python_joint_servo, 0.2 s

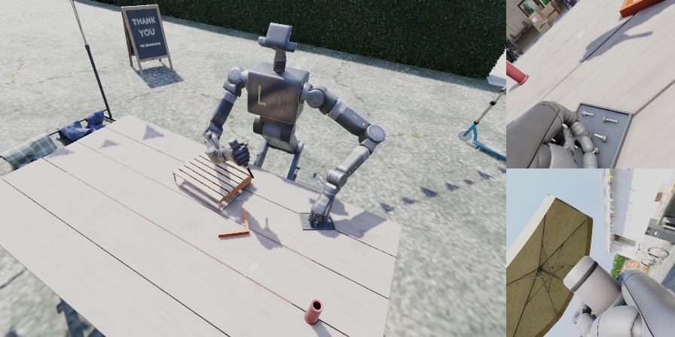R joints 41 11 -39 82 149 -39 0, 490 84 330, -43 76 49, 90 41 15, 0, tips 35 62 104, 20 35 73, 6 35 74, -9 31 71, -21 30 70. L joints 13 70 -31 101 53 -36 18, 452 400 -4, 5 -1 -100, -98 19 -6, 0, tips 18 -41 104, 20 -54 106, 7 -45 63, -10 -43 56, -22 -42 51. Torso joints 271. Base. Camera 1292 431 948, -70 -29 -65, -42 90 5
right.servo_j([0.713, 0.190, -0.680, 1.432, 2.594, -0.674, -0.009])
right.gripper.move(0.000)
right.move_thumb(0.035, 0.062, 0.104)
right.move_index(0.020, 0.035, 0.073)
right.move_middle(0.006, 0.035, 0.074)
right.move_ring(-0.009, 0.031, 0.071)
right.move_little(-0.021, 0.030, 0.070)
left.servo_j([0.235, 1.218, -0.545, 1.769, 0.933, -0.631, 0.322])
left.gripper.move(0.000)
left.move_thumb(0.018, -0.041, 0.104)
left.move_index(0.020, -0.054, 0.106)
left.move_middle(0.007, -0.045, 0.063)
left.move_ring(-0.010, -0.043, 0.056)
left.move_little(-0.022, -0.042, 0.051)
torso.move(0.271)
base.move(0.000, 0.000, 0.000)

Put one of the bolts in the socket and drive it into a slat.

right.servo_j([0.718, 0.194, -0.684, 1.435, 2.591, -0.669, -0.004])
right.move_thumb(0.034, 0.074, 0.096)
right.move_index(0.021, 0.045, 0.053)
right.move_middle(0.006, 0.040, 0.051)
right.move_ring(-0.011, 0.042, 0.046)
right.move_little(-0.022, 0.038, 0.045)
left.servo_j([0.217, 1.205, -0.523, 1.765, 0.931, -0.641, 0.308])
left.move_thumb(0.018, -0.043, 0.104)
left.move_index(0.020, -0.051, 0.105)
left.move_middle(0.007, -0.044, 0.063)
left.move_ring(-0.011, -0.044, 0.055)
left.move_little(-0.021, -0.042, 0.051)
